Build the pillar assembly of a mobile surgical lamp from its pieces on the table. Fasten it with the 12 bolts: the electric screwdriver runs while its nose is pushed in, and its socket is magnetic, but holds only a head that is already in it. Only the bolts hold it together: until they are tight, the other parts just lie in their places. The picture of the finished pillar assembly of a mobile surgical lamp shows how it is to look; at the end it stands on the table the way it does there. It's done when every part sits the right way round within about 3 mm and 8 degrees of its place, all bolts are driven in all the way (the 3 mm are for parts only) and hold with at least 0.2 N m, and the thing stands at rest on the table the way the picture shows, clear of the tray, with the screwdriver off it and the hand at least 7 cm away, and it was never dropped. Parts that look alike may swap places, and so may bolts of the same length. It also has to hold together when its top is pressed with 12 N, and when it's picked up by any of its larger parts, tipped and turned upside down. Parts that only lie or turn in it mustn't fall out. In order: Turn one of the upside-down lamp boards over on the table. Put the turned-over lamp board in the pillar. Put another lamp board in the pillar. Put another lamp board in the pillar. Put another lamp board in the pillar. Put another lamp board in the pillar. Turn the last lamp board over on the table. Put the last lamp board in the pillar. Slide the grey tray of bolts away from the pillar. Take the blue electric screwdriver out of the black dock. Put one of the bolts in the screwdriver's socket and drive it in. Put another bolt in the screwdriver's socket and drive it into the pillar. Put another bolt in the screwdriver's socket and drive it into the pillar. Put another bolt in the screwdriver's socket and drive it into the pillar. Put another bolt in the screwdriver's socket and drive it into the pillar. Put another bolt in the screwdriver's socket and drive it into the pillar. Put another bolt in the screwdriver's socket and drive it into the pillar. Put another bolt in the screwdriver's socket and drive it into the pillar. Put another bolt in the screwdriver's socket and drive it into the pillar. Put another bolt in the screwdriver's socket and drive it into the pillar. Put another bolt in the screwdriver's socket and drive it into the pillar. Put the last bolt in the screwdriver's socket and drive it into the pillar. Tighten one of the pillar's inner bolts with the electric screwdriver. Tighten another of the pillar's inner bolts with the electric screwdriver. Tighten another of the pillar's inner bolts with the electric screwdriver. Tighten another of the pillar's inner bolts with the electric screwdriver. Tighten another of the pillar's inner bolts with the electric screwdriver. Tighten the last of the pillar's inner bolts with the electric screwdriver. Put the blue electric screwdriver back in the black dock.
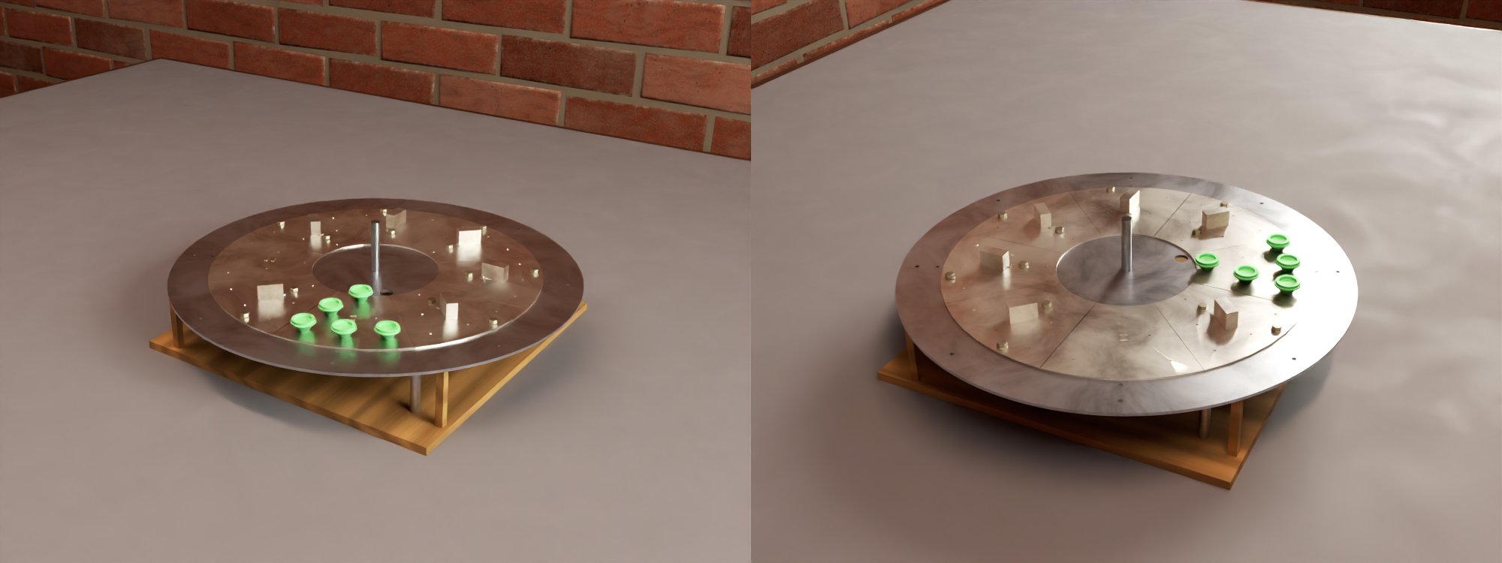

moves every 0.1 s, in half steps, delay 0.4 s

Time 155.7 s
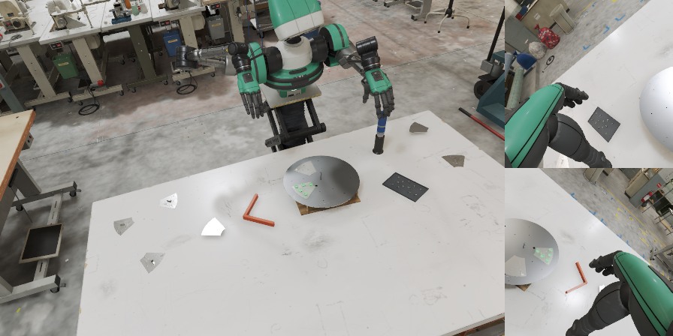C541 R480675540500600500527500404096t515488623i521606624m504606625r487607622l472604602e407650612 L588683529500600500473500596096t515512623i521394624m504394625r487393622l472396602e610698602

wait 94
R500498500 L500498500
R500496500 L500496500
Re503514497 Le512498493
R500498503e505524496 L500498503e526496491
Re506530495 L501500502e532494489
Re508526494 Le531488490
R500498500e509528492 L500498500e528492490
Re508526494 Le524492491
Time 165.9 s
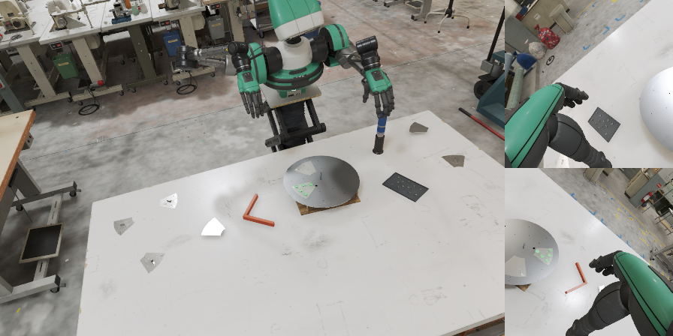C541 R480675540500600500527500404096t515488623i521606624m504606625r487607622l472604602e407652611 L588683530500600500473500596096t515512623i521394624m504394625r487393622l472396602e613698601

Re508522494 L500498500
R500500500 L500498500e513496494
L500502500
L501500502
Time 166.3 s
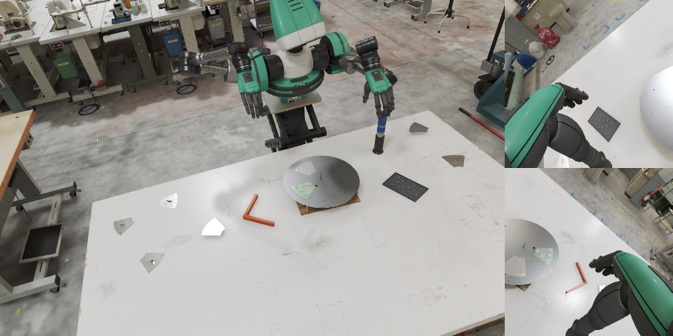C541 R480675540500600500527500404096t515488623i521606624m504606625r487607622l472604602e409658610 L588683529500600500473500596096t515512623i521394624m504394625r487393622l472396602e619696599

hold
hold
R500502500
hold
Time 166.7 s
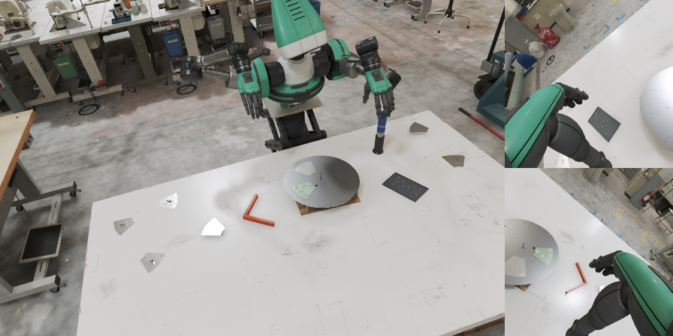C541 R480676540500600500527500404096t515488623i521606624m504606625r487607622l472604602e410661609 L589684529500600500473500596096t515512623i521394624m504394625r487393622l472396602e620696598

L500500500
hold
hold
hold
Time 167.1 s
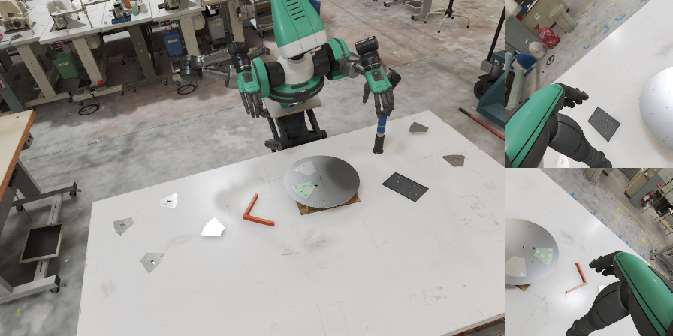C541 R480675540500600500527500404096t515488623i521606624m504606625r487607622l472604602e410661609 L588683529500600500473500596096t515512623i521394624m504394625r487393622l472396602e620696598

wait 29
R500502497t500504501i500496501m500496500r500496500l500497502 L499506498503504500500t500496501i500504501m500504500r500505500l500503502
R502510490494500499500t500510501i500490501m500490500r500490500l500493504 L497522490507516499500t500490501i500510501m500510500r500510500l500507504e509500505
R504518483489500496500t500511501i500488501m500488500r500488500l500491504 L496542480513528500500t500489501i500512501m500512500r500512500l500509504e516496510
R504526476486500496500t500512500i500488500m500488500r500488500l501491504 L497562471518538500500t500488500i500512500m500512500r500512500l501509504e516498510
R504530471483500496500t500512500i500489500m500488500r500488500l501492503 L493574467520546499500t500488500i500511500m500512500r500512500l501508503
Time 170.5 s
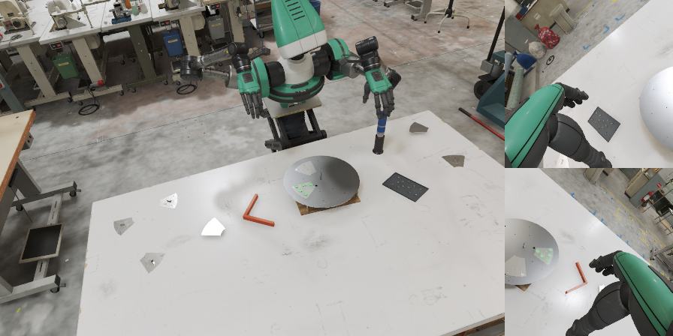C541 R480675540500600500527500404096t515488623i521605624m504606625r487606622l472604602e410661609 L588684529500600500473500596096t515512623i521395624m504394625r487393622l472396602e620696598

R506536466481500495500t500512500i500489500m500488500r500488500l500490502 L491584461522552498500t500488500i500511500m500512500r500512500l500510502
R505538462479500494500t500513500i500489500m500488500r500488500l500487501 L490588459523554496500t500488500i500511500m500512500r500512500l500513501
R507544458478500492500t500511500i500489500m500488500r500488500l500488500 L488590461525554495500t500489500i500511500m500512500r500512500l500512500
R508546457476500494500t500510500i500489500m500489500r500489500l500489500 L487588462523556494500t500490500i500512500m500512500r500512500l500512500
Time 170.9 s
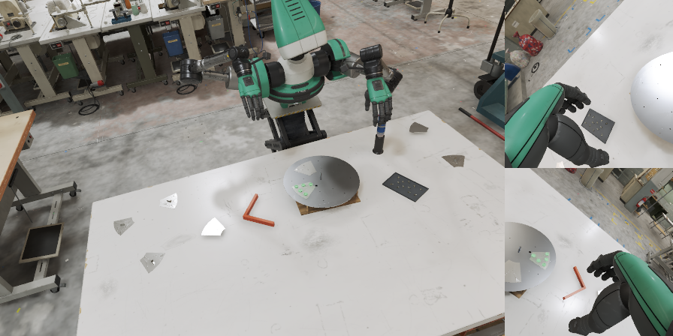C541 R481679536502600494527493404077t515501624i521592626m504593625r488593622l472595607e408665608 L587692526501600509491491599077t515499624i521408626m504407625r488407622l472405607e622695599

R505544459478500495500t500507500i500494500m500495500r500495500l500495500 L489586462521556491500t500491500i500508500m500511500r500510500l500510500
R505538465479500494500t500502500i500496500m500496500r500497500l500497500 L491582464519552489500t500492500i500506500m500505500r500505500l500505500
R504532471482500494500m500499500 L490576466518548488500t500497500i500504500m500503500r500503500l500503500
R504526476486500496500t500507498i500495499m500497499l500499500 L490566472514542489500i500501500
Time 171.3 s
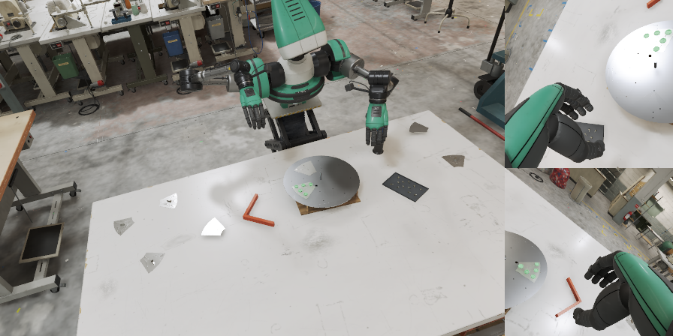C541 R482687527506598479527478406046t515516624i521577626m504577625r488577622l473579609e406675605 L586710518511596525529473592046t515484624i521423626m504423625r488423622l473421609e616698595

R503522482490500498500t500502500i500500499m500499500 L493552479511534491500t500495499i500504499m500503499
R504516489493500498500i500501500 L497534487506522495500t501489497i500507498m500504499
L499514496502510496500t500499500i501500500m499500500
R500500500 Li500497501m500498501
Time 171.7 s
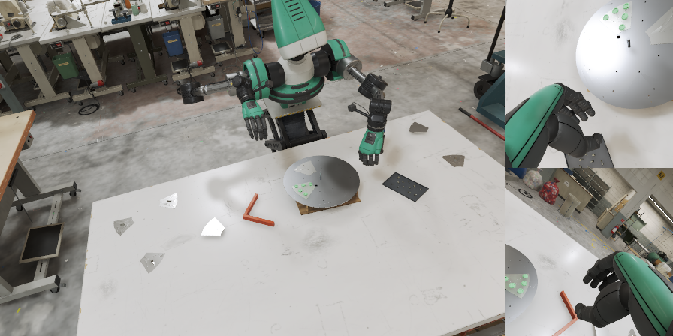C541 R484696519510593465525463410034t515522625i521570626m504570625r488571622l472573609e405688602 L584728510529590533558456569027t515475625i521433626m504432625r488432622l472430609e601695589

hold
hold
hold
hold
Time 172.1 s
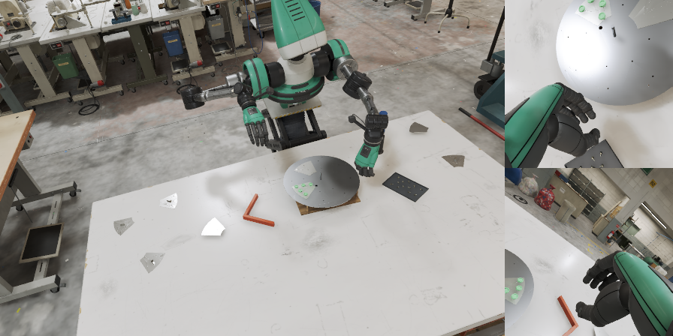C541 R484699516512591460525459412031t515524624i521570625m504570625r488571622l472573609e405692602 L583736508539586532567450555017t516468623i521437624m504436625r488433622l472431609e586690586

B500497500
B500493500
B500488500
B500482500
B500477500
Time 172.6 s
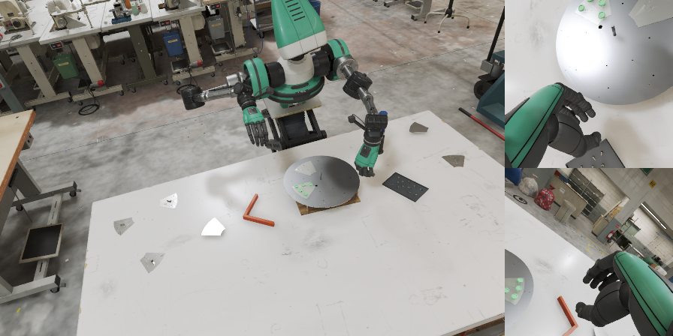C541 R484699516512591460525458412031t515524624i521570625m504570625r488571622l472573609e405693602 L583736507539586532567450555024t515473624i521434626m504433626r488433622l472431609e586690586

B500472499
B500467499
B501463500
B501459500
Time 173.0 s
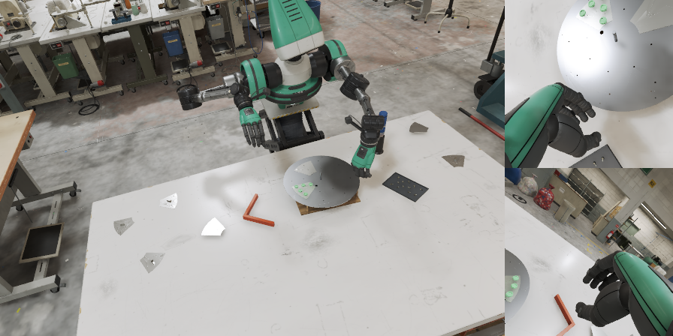C541 R478699514511591460525458413031t515524624i521570625m504570625r488571622l472573609e397693599 L578736506539587532567450555024t515473624i521434626m504433626r488433622l472431609e579690583

B500454499
B500450499
B500447500
B500444500
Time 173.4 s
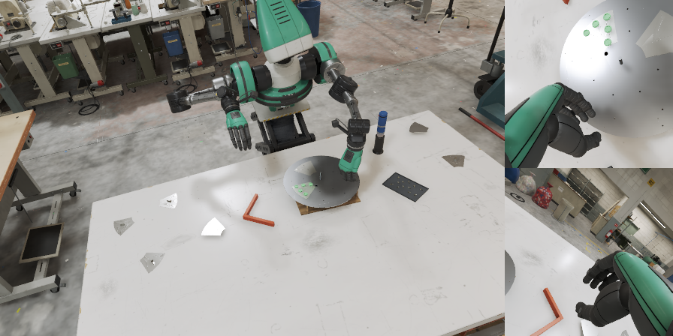C541 R466699511511591460525458412031t515524624i521570625m504570625r488571622l472573609e387693597 L565736502539587531567450555024t515473624i521434626m504433626r488433622l472431609e568690580

B501442499
B501440499
B500437499
B500435499
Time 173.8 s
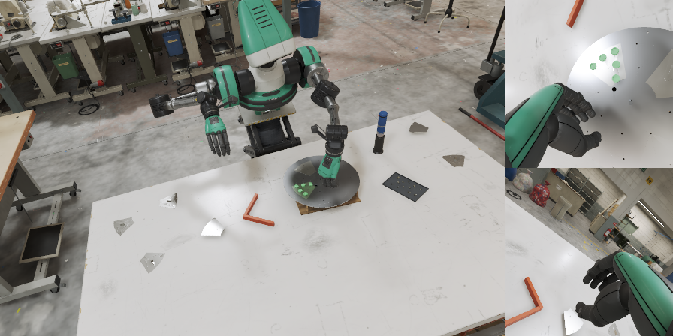C541 R446699505511591460525458412031t515524624i521570625m504570625r488571622l472573609e366693591 L545736496539587531567450555024t515473624i521434626m504433626r488433622l472431609e548690574

B501435499
B501434499
B500434500
B500434500
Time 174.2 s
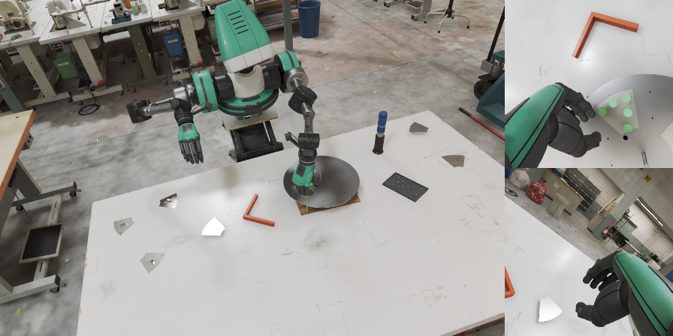C541 R421699498511591460524459412031t515524624i521570625m504570625r488571622l472573609e341693584 L520736489539587531567450555024t515473624i521434626m504433626r488433622l472431609e523690567

B500435499
B500436499
B501438499
B501439499
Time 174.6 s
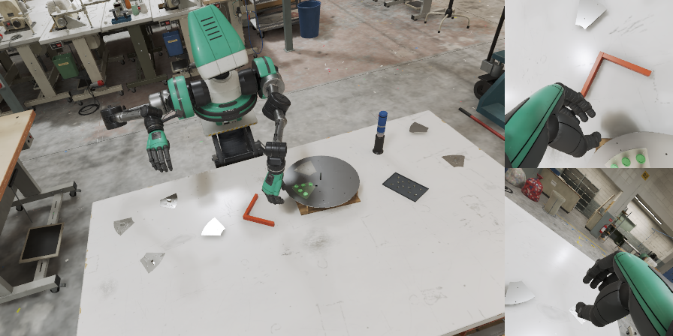C541 R389699489511591460524459412031t515524624i521570625m504570625r488571622l472573609e307693575 L489736480539586531567450554024t515473624i521434626m504433626r488433622l472431609e489690557

B500442499
B500445500
B501448500
B500451499
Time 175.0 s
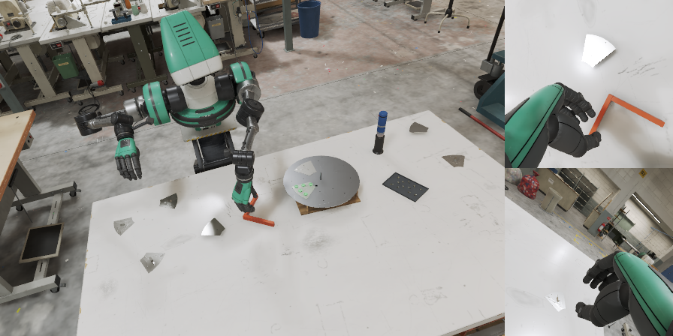C541 R362699482511591460524458412031t515524624i521570625m504570625r488571622l472573609e281693568 L462736472539586531567450554024t515473624i521434626m504433626r488433622l472431609e462690550

B500455499
B500459500
B501463500
B500468499
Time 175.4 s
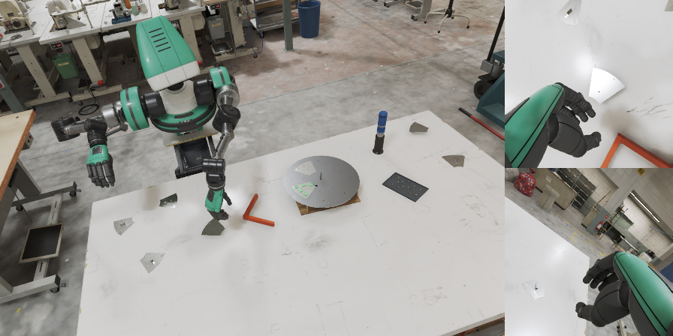C541 R342699476511591460524458412031t515524624i521570625m504570625r488571622l472573609e264693563 L442736467539586531567450554024t515473624i521434626m504433626r488433622l472431609e445690545

B500473499
B500478500
B500482500
B500488500
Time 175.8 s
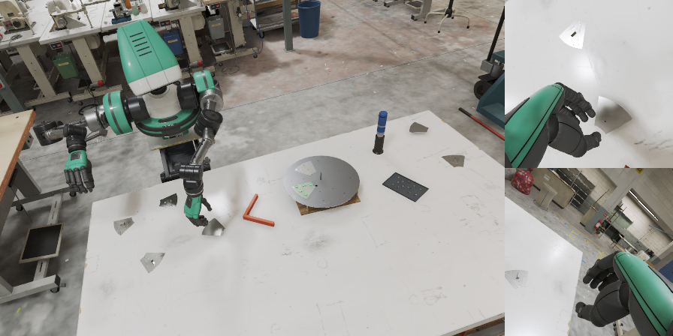C541 R323699471511591460524458412031t515524624i521570625m504570625r488571622l472573609e243693558 L422736461540586531567450554024t515473624i521434626m504433626r488433622l472431609e425690539

B500493500
hold
hold
hold
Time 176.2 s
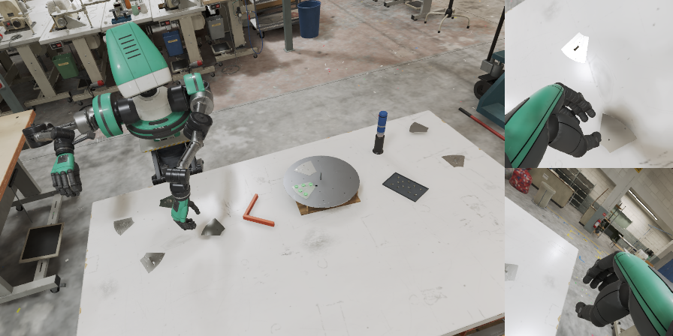C541 R314699469511591460524458412031t515524624i521570625m504570625r488571622l472573609e236693556 L413736459540586531567450554024t515473624i521434626m504433626r488433622l472431609e417690537

hold
hold
hold
hold
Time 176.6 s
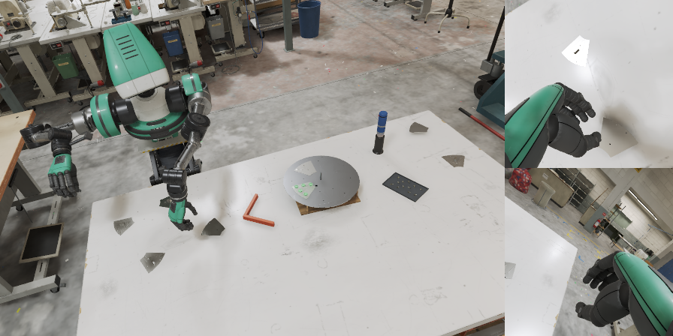C541 R313699469511591460524458412031t515524624i521570625m504570625r488571622l472573609e235693555 L412736459539586531568450554024t515473624i521434626m504433626r488433622l472431609e416690537

hold
hold
hold
hold
hold
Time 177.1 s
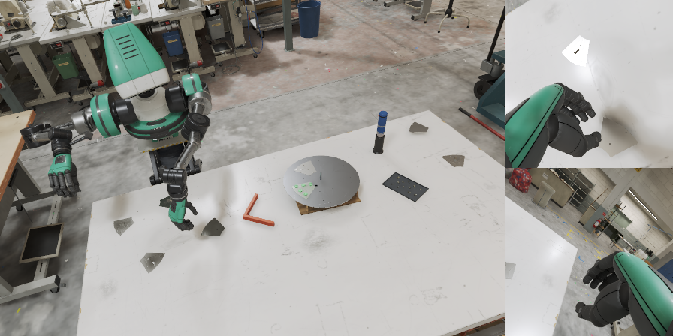C541 R313699469511591460524458412031t515524624i521570625m504570625r488571622l472573609e235693555 L412736459539586531568450554024t515473624i521434626m504433626r488433622l472431609e416690537

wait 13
L501504502
L504522502
L508542501
L513560500e521528503
L514566501
L511556501498498501500
L504538499
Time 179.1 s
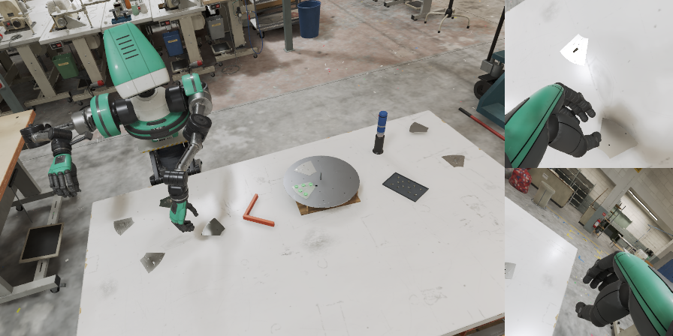C541 R313699469511591460524458412031t515524624i521570625m504570625r488571622l472573609e235693555 L413741459539586531568450554024t515473624i521434626m504433626r488433622l472431609e419693537

L503518500500500500500
hold
L500500500
hold
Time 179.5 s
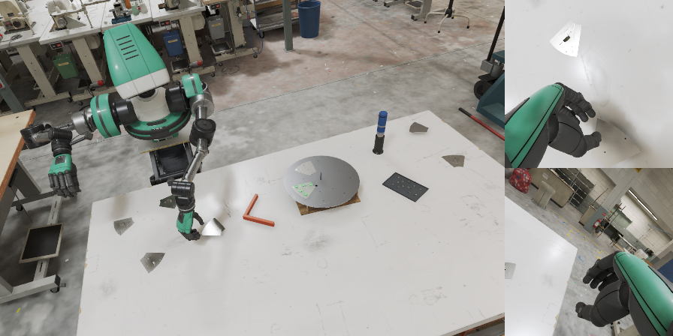C541 R313699468511591460524459412031t515524624i521570625m504570625r488571622l472573609e235693555 L415752459539587531567450555024t515473624i521434626m504433626r488433622l472431609e422698538

hold
hold
hold
hold
hold
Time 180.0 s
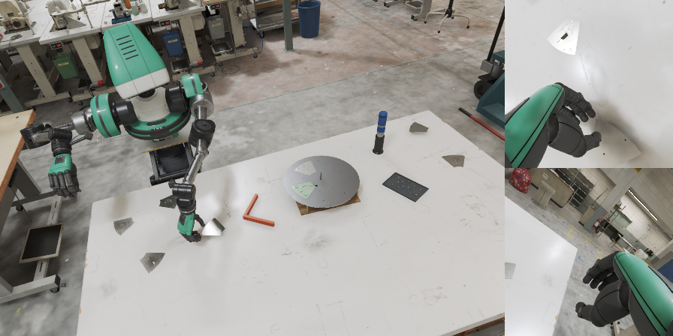C541 R313699469511591460524458412031t515524624i521570625m504570625r488571622l472573609e235693555 L416753459539587531567450554024t515473624i521434626m504433626r488433622l472431609e421699537

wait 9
L500508500
L500520500
L500526500
L503526500
L503520500e493500501
L503514500
hold
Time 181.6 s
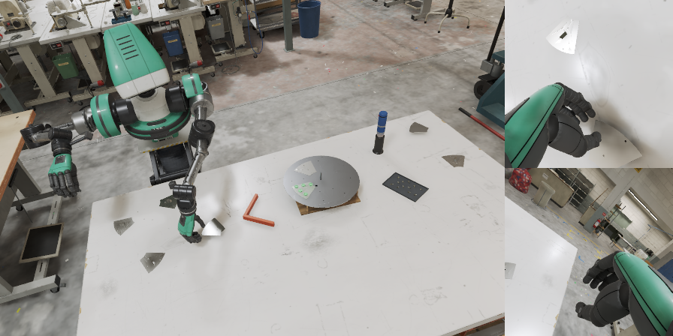C541 R313699469511591460524458412031t515524624i521570625m504570625r488571622l472573609e235693555 L416755459539587531567450554024t515473624i521434626m504433626r488433622l472431609e420700537

L500502500
hold
L500500500
hold
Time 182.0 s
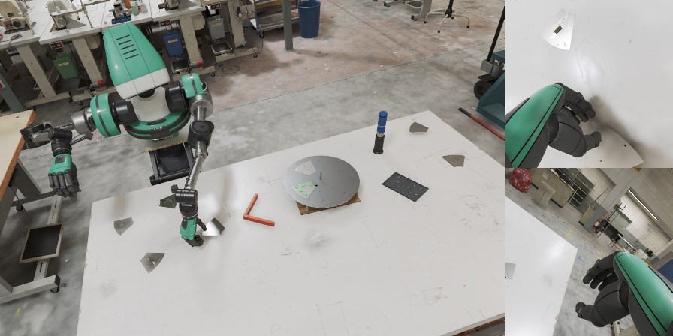C541 R313699469511591460524458412031t515524624i521570625m504570625r488571622l472573609e235693555 L416760459539587531567450554024t515473624i521434626m504433626r488433622l472431609e418700537

hold
L500500500
L500502500
Li500499500
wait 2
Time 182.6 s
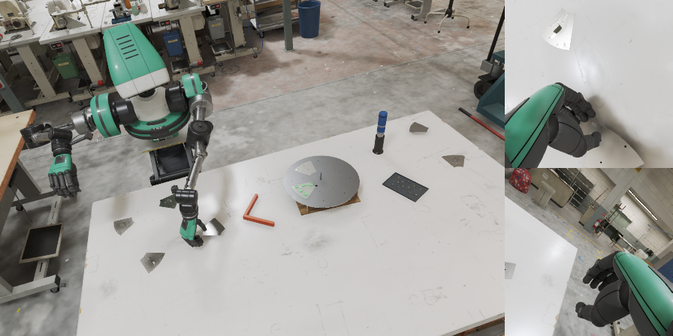C541 R313699469511591460524458412031t515524624i521570625m504570625r488571622l472573609e235693555 L416760459539587531567450554024t515473624i521434626m504433626r488433622l472431609e417700537

Li500498500
L500500500
Lm500499500
L501500502
L505500506
L510500510
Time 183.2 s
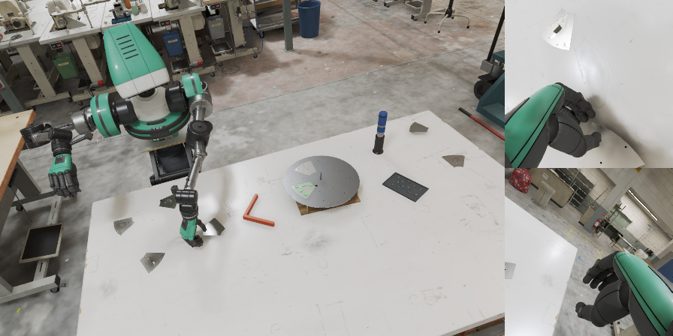C541 R313699469511591460524458412031t515524624i521570625m504570625r488571622l472573609e235693555 L416761459539587531567450554024t515473624i521434625m504434625r488433622l472431609e417700537

L513502510
L513502510
L512502511
hold
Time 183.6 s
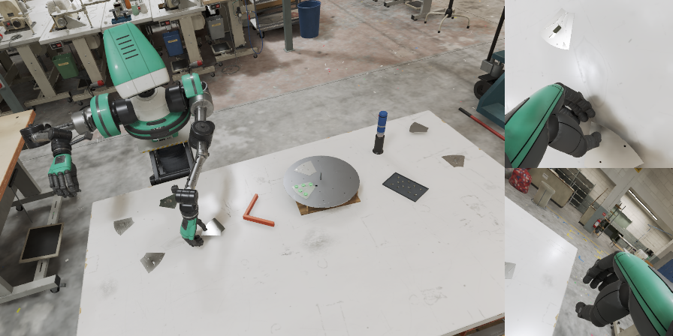C541 R313699469511591460524458412031t515524624i521570625m504570625r488571622l472573609e235693555 L416760459539587531567450554024t515473624i521434625m504433625r488433622l472431609e420701538

L504502505
Li501499501m500501500
hold
hold
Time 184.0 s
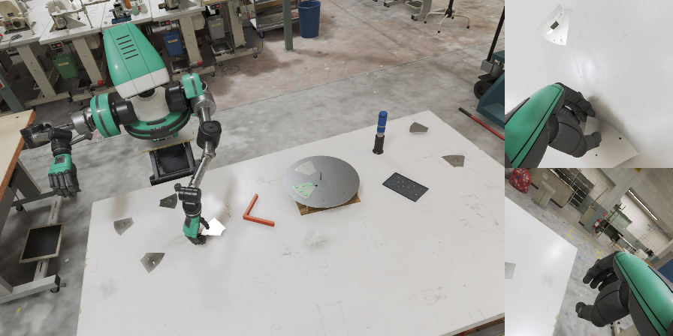C541 R313699469511591460524458412031t515524624i521570625m504570625r488571622l472573609e235693555 L419760461539587531567450555024t515473624i521434625m504433625r488433622l472431609e428704539

Li500498501
Lt500495500i500505500m500505500r500505500l500505500
hold
Lt500495500i500507500m500505500r500505500l500505500
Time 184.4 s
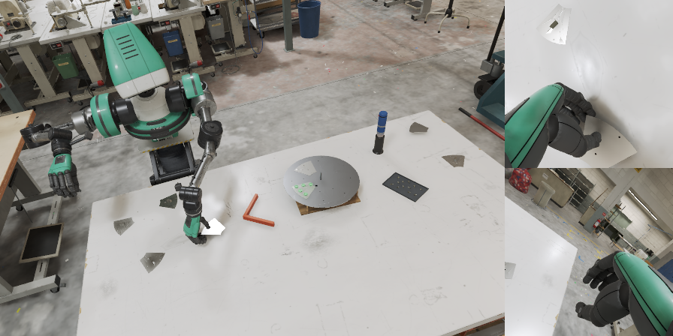C541 R313699469511591460524458412031t515524624i521570625m504570625r488571622l472573609e235693555 L419760461539587531567450555024t515473624i521434625m504434625r488433622l472431609e429704540

Lt500496500i500506500m500505500r500505500l500506500
Lt500496500i500506500m500505500r500505500l500505500
Lt500501500i499502499m500505500r500505500l500506500
Lm500505500r500505500l500506500
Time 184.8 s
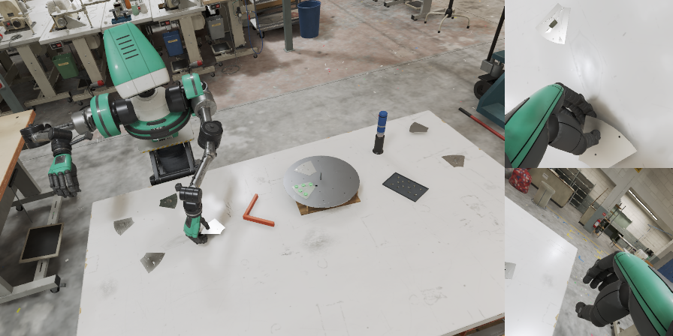C541 R313699469511591460524459412031t515524624i521570625m504570625r488571622l472573609e235693555 L419761462539587531567450554014t515468624i521440626m504439625r488438622l472436609e429704540

Lm500505500r500505500l501506500
Lt500495499i500502500m500500499r500505500
Lt501490498i500505499m500499499
Lt501489497i500506498m500499499l500501500
